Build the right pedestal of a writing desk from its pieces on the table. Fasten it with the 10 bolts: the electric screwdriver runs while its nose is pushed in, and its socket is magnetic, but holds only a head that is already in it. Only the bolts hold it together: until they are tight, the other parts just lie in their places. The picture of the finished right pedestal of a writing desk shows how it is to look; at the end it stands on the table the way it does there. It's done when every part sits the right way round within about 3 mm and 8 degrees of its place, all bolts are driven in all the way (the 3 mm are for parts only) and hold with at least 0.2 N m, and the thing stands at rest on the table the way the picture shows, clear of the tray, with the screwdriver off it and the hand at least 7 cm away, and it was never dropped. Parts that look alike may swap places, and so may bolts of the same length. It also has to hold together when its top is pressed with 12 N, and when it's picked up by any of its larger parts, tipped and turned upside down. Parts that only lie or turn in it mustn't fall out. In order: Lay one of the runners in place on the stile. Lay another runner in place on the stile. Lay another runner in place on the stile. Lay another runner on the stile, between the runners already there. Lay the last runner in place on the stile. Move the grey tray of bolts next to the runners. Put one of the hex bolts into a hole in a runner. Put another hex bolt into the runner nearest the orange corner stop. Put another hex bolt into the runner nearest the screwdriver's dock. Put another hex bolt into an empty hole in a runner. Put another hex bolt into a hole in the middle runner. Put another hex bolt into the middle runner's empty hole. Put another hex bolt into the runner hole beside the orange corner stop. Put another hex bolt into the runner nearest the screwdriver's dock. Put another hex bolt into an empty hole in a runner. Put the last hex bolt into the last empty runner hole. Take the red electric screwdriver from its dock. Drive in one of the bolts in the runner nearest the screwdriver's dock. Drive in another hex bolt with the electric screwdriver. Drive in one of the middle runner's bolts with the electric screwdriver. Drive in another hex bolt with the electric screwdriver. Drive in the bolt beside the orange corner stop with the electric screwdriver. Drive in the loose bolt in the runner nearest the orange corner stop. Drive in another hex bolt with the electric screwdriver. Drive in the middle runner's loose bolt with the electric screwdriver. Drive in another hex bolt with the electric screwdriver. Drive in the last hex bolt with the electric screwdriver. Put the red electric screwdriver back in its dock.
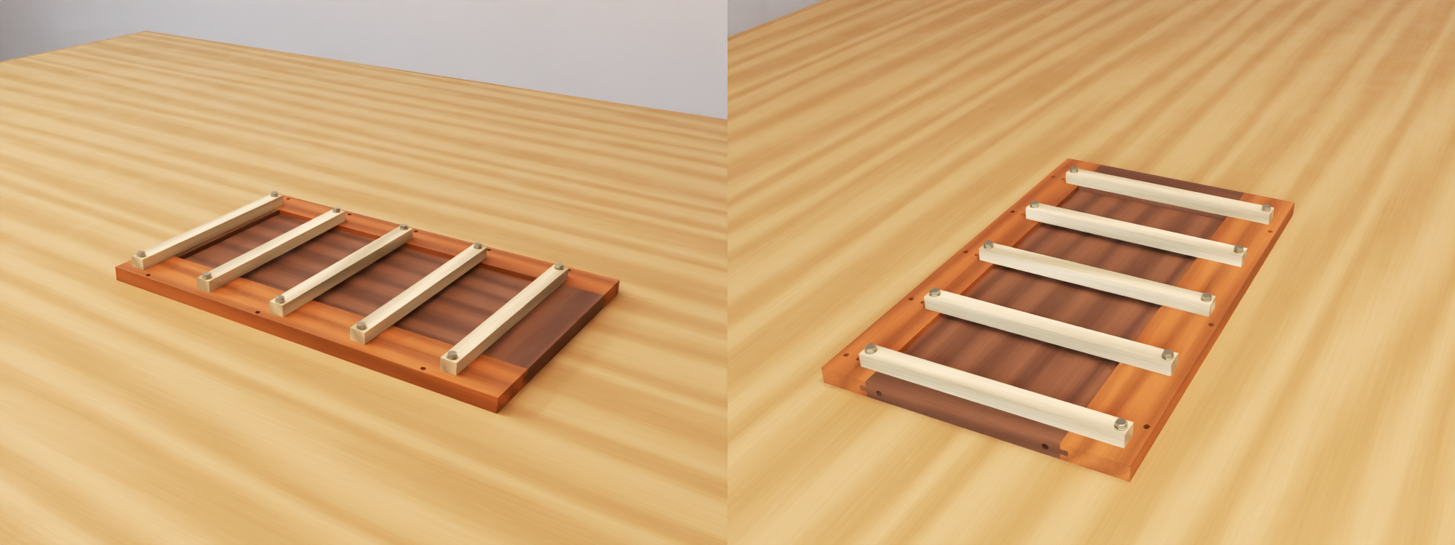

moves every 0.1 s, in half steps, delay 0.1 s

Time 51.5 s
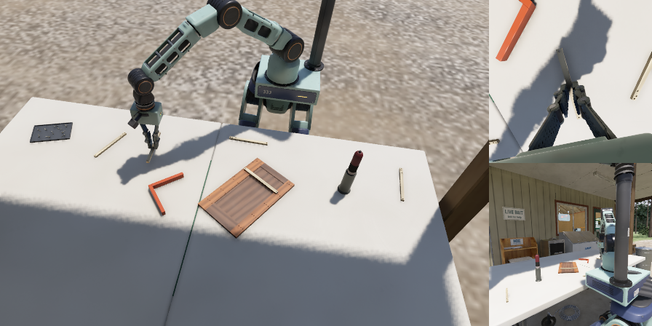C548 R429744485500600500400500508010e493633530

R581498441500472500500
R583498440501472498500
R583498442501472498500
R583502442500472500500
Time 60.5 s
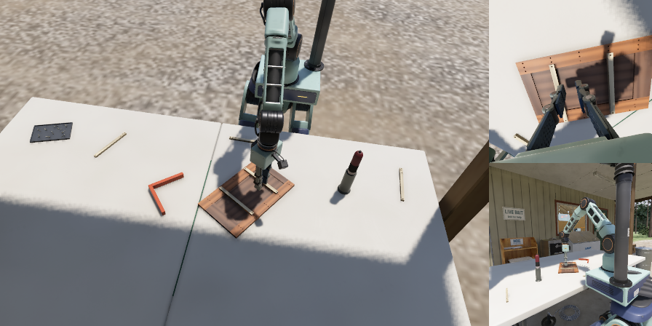C548 R532743443499600499439499421024e536618514

R593502549503492499500
R591502548500490500500
R589500547500490500500
R588500549501492498500
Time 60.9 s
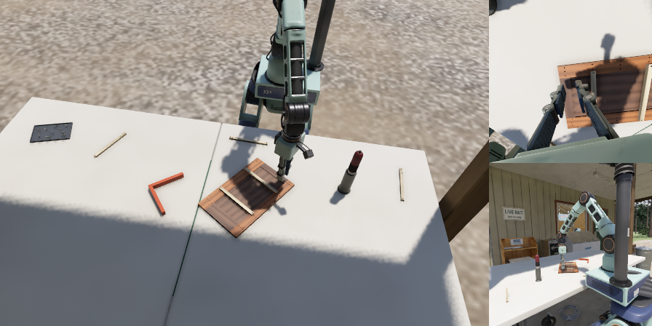C548 R552743454499600500444499417024e545612519

R589500552503492499500
R587502553503490499500
R590504550501490498500
R595502543500492500500
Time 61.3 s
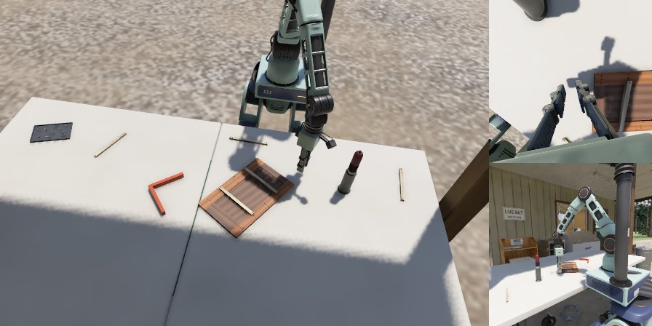C548 R571743465499600500450499413024e553608523

R599500538500492500500
R600502530501490498500
R598502523503490499500
R599502521502490501500
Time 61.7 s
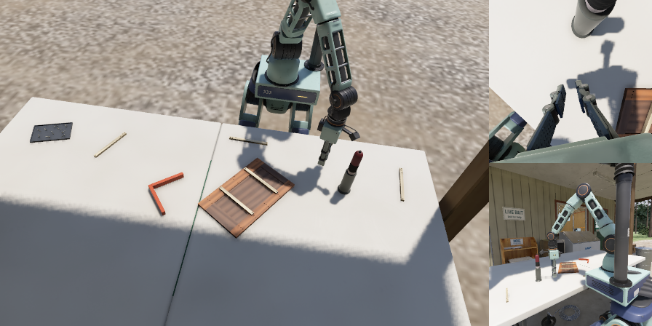C548 R592744474499600499456499410024e562607525

R603500516500490500500
R603498510499490497500
R603498499501490498500
R599500483501492498500
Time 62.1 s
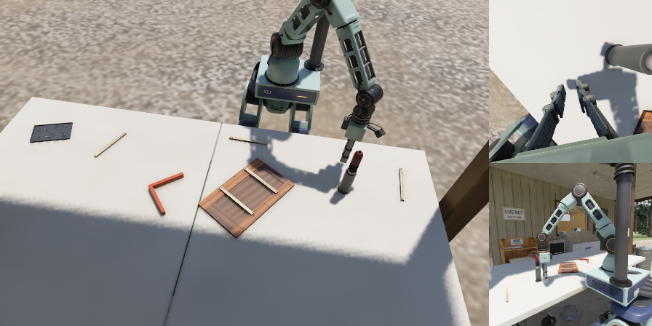C548 R615744478499600500463499407024e572610523

R594500468500492500500
R592498456500492500500
R592498450499492497500
R591502447499492497500
